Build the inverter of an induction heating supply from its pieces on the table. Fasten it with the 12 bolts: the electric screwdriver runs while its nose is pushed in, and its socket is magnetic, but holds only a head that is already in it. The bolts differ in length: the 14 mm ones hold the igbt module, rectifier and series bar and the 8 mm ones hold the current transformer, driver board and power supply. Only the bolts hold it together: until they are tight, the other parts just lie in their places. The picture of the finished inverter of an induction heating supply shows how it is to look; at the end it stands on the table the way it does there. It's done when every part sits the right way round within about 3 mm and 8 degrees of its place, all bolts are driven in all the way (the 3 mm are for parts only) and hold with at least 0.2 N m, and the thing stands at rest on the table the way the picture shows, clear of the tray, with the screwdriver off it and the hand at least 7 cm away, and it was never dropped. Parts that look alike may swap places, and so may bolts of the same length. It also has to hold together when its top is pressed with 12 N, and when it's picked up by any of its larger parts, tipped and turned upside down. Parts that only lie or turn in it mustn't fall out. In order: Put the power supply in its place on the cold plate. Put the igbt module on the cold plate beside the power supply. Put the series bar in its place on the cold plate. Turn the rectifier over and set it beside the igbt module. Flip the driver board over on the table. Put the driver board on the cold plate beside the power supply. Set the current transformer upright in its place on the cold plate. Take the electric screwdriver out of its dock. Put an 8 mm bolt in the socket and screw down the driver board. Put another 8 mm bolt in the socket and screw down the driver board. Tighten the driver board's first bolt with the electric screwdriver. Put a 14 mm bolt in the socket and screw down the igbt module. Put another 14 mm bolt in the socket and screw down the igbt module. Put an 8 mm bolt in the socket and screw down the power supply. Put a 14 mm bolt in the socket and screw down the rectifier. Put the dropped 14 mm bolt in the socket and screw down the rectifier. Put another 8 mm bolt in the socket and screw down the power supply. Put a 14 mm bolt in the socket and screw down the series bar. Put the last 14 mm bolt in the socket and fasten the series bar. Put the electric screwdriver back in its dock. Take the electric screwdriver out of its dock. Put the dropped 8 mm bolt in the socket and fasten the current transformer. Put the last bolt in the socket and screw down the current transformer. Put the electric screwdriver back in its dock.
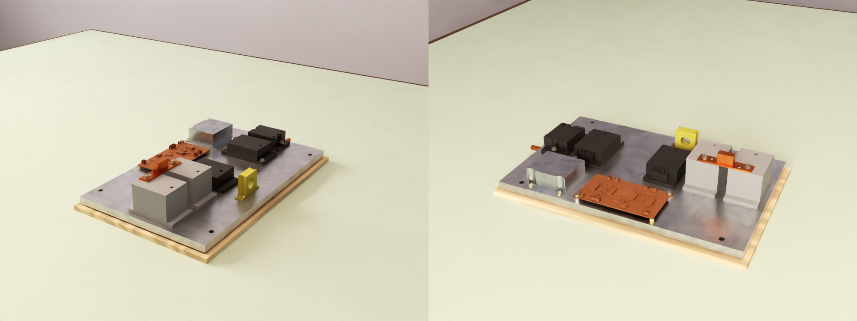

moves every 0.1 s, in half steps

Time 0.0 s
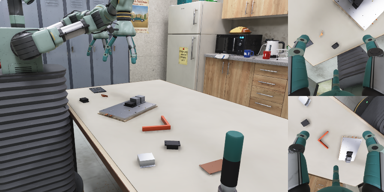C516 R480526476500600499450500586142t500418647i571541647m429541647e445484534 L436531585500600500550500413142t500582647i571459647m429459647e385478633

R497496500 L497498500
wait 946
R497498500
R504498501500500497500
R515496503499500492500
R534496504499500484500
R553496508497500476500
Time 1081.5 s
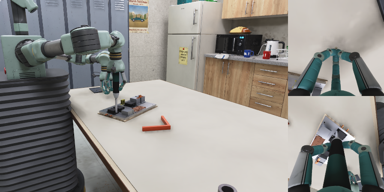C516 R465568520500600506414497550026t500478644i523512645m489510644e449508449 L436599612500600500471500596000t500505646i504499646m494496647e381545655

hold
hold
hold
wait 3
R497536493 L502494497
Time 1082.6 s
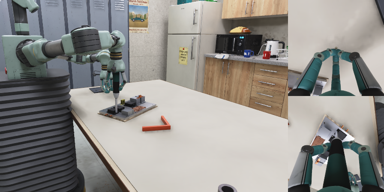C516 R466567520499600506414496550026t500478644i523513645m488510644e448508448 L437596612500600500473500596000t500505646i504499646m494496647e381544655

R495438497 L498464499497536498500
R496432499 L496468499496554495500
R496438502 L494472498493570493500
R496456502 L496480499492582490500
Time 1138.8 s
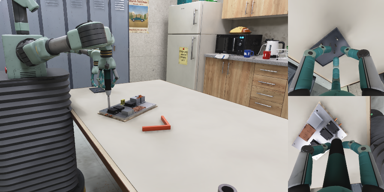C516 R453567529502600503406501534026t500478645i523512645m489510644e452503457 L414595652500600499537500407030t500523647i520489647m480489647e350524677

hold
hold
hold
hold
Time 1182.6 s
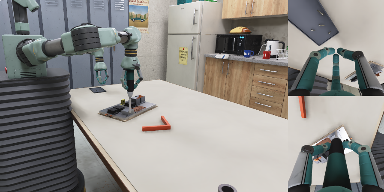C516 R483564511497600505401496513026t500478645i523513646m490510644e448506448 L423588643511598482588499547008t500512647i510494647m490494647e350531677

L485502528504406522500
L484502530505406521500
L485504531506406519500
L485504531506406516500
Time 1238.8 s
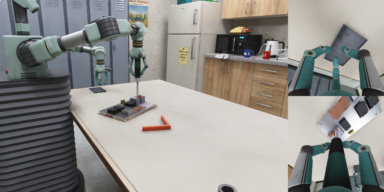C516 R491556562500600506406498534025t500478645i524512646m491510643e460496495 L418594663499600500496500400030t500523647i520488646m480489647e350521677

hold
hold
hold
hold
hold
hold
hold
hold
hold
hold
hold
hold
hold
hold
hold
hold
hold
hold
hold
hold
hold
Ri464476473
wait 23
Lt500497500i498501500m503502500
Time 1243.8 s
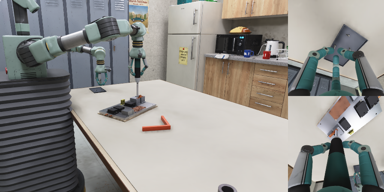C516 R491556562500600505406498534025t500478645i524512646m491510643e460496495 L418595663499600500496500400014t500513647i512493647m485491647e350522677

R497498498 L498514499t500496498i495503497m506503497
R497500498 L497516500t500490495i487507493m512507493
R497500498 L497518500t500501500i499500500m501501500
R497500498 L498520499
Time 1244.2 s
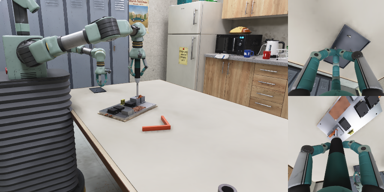C516 R491556562500600506406498534025t500478645i524512646m491510643e460496494 L418598663499600500496500400003t500510645i507496645m492495645e350523677

L498522499t500504502
R498498499m525479477 L498520499
L498516499
L498510499
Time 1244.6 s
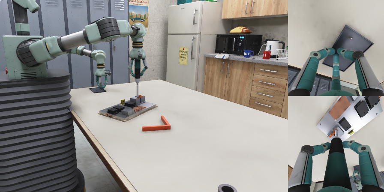C516 R491557562500600506406498534025t500478645i524512646m491510643e460497494 L418601663499600500496500400007t500512647i510494646m490494646e350525677

L497506498
hold
hold
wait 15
Ri464475473
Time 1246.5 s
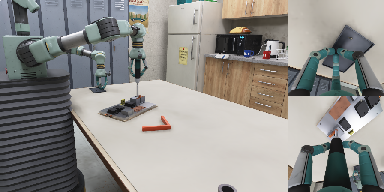C516 R491557562500600506406498534025t500478645i524512646m491510643e460497495 L418602663499600500496500400007t500512647i510494646m490494646e350526677

hold
hold
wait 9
L497498498
R497496498 L495500497
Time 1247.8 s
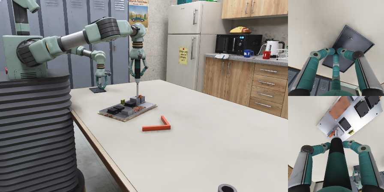C516 R491557562500600506406498534025t500477645i524512646m492509643e460497495 L418602663499600500496500400007t500512647i510494646m490494646e350526677

R497498498 L492502494
Ri463476473 L489502495
R497500498 L489502495
L489502495
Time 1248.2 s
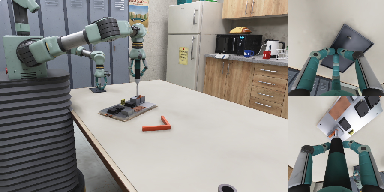C516 R491557562500600506406498534025t500477645i524512646m492509643e460497494 L416603662499600500496500400007t500512647i510494646m490494646e350526678

L490500493
L489500492
L486498492
L487494494
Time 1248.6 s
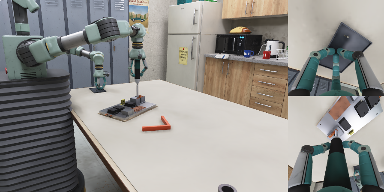C516 R491557561500600506406498534025t500477645i524512646m491509643e460497494 L415603661500600500496500400007t500512646i510494646m490494646e348527678

L491488496t500502500i502499500m498499500
L497478500t500511500i510495500m491494500
L505468503t500511500m491494500
L511462505
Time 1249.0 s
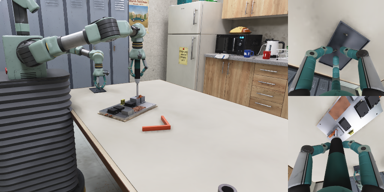C516 R491557561500600505406498534025t500477645i524512646m491509643e460497494 L414600662500600500496500400025t500522646i518490646m483490646e348525678

L514460505
L512468504m498499500
hold
hold
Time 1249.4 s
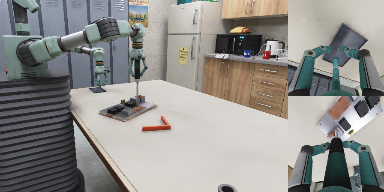C516 R491557561500600505406498534025t500477645i524512646m491509643e460497494 L416596662499600500497500400030t500523646i520489646m480488646e349522678

hold
L498496499
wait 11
Li500499500
hold
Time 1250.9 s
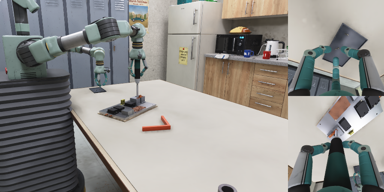C516 R491557561500600505406498534025t500477645i524512646m491509643e460497494 L416596662499600500496500400030t500523646i519489646m480488646e349522678

hold
hold
hold
Rm524479478
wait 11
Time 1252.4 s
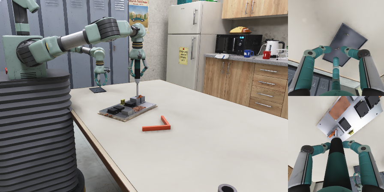C516 R491557561500600505406498534025t500477645i524512646m491509643e460497494 L416596662499600500496500400030t500523646i519488646m480488646e349522678

hold
hold
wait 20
Lt500495500i497502500m504503500
R498500499 L497498500500506500500t500491500i493505500m508505500
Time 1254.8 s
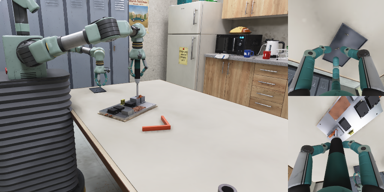C516 R491557561500600505406498534025t500477645i524512646m491509643e460497494 L416596662499600500496500400026t500521647i518489646m482489647e349522678

R498502499 L497498500500512500500t500494498i493504497m507504497
L496498502500524500500t500487494i483510491m517510491
R497504498 L496500502500538500500t500481490i476514484m524514484
R498504499 L495500504500552500500t500483491
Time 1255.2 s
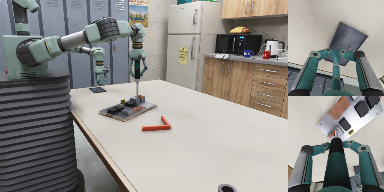C516 R491557562500600505406498534025t500477645i524512646m491509643e460497494 L416596663499600500482500402000t500508642i505498640m494498641e349522678

R498506499 L494502505500566500500i485508490m515508490
R498506499 L494502505500576500500i485508490m516508490
R498508499 L494504505500582500500i484508490
L494502505500582500500t500488493m516508489
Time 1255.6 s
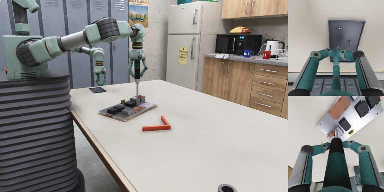C516 R491558562500600505406498534025t500478645i524512646m491509643e460497495 L415597664499600500444500417000t500508642i505498641m495498642e348521678

L493502507500578500500i484508489
L494502505500568500500t500487493
L494502505500556500500m517508488
L496500502500542500500i483509488
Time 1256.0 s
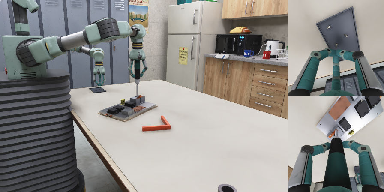C516 R491558562500600505406498534025t500478645i524512646m491509643e460497495 L414597665500600500418500442000t500508643i505498641m495498642e348519678

L497500500500528500500m517509488
L498498499500516500500t500487492
L498498499
hold
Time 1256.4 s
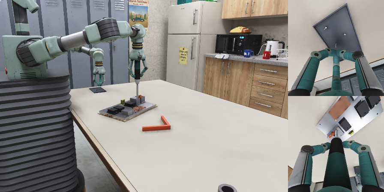C516 R491558562500600505406498534025t500478645i524512646m491509643e460497495 L414598665500600500413500451000t500508643i505498642m495498642e348519678

hold
hold
hold
hold
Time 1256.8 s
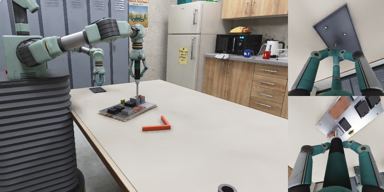C516 R491558562500600505406498534025t500478645i524512646m491509643e460497495 L414598665500600500413500451000t500508643i505498642m495498642e347519678

hold
hold
hold
hold
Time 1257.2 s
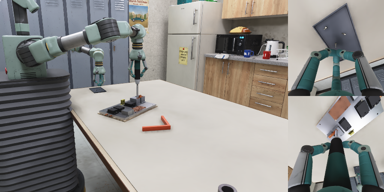C516 R491558562500600505406498534025t500478645i524512646m491509643e460497495 L414598665500600500413500451000t500508643i505498642m495498642e347519678

hold
hold
Rt501530482
Rt501530482
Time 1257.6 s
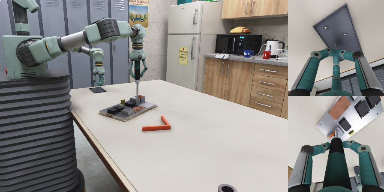C516 R491558562500600505406498534025t500478645i524512646m491509643e460497495 L414598665500600500413500451000t500508643i505498642m495498642e347519678

Rt501530482
Rt501530482
Rt501530482
Rt501530482
Rt501530482
Rt501530482m524479479
Rt501530482
Rt501530482
Ri463476472
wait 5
